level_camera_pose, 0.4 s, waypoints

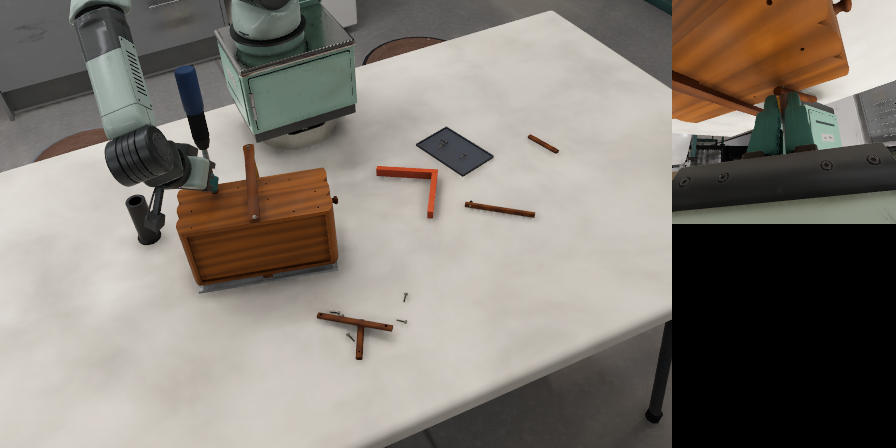R -286 732 856, 18 78 60, -97 4 24, 10. Camera 920, -5 70 71, 100 8 0
R429683464518578560403504524010

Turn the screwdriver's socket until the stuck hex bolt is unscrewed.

R429683464518577562403504523022
